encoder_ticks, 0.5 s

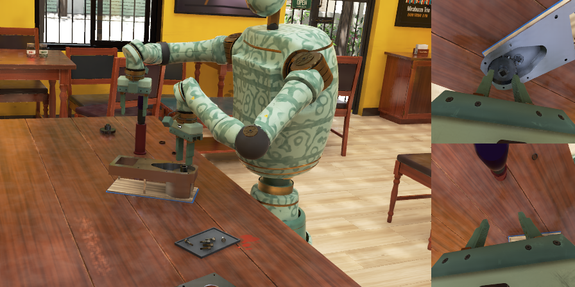R joints 83 49 -73 110 126 -125 38, 465 -238 945, -2 -4 -100, -90 43 1, 64. L joints 62 27 -66 116 116 -139 -35, 399 93 877, -1 0 -100, 25 -97 0, 40. Torso joints 294. Base. Camera 1018 1610 1423, -41 -87 -29, -91 41 8
2988,2605,1221,3297,3477,623,2478,64,2755,2354,1302,3371,3366,467,1654,40,294,0,0,2048

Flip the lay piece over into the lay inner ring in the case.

2979,2629,1261,3088,3441,586,2258,80,2776,2355,1296,3375,3388,467,1666,40,294,0,0,2048
